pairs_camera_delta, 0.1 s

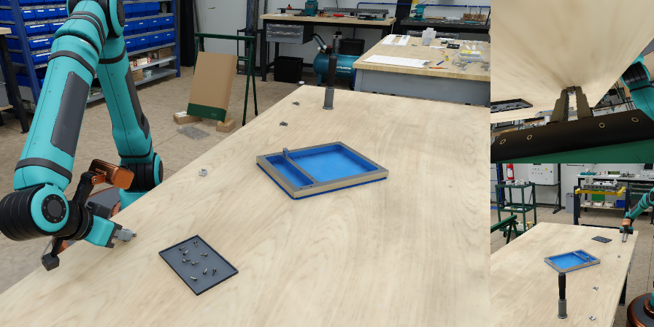R -267 154 819, 37 32 87, -86 -23 46, 14. Base. Camera 518, 0 -90 -44

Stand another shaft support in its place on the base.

position x=+2 y=-9 z=-5 rotation rx=-0.1 ry=+0.0 rz=+0.0 grip=-14 | base forward=+0 left=+0 turn_left=+0.0
